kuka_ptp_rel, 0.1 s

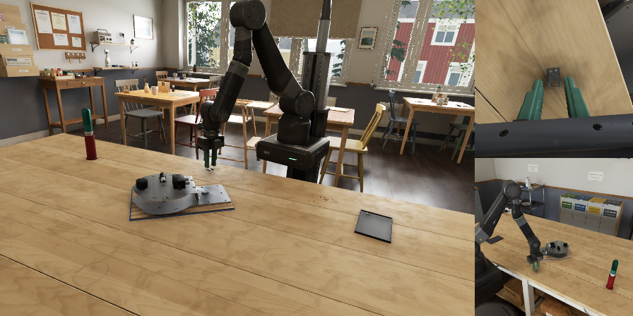R joints 24 49 107 1 23 -103, 395 -218 788, 1 0 -100, -98 21 -1, 26. Torso joints 463. Base. Camera 1284 478 1227, -79 -50 -34, -55 83 5

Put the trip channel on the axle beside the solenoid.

PTP_REL {A1 -0.07, A2 0.12, A3 0.13, A4 -0.48, A5 -0.33, A6 0.50}
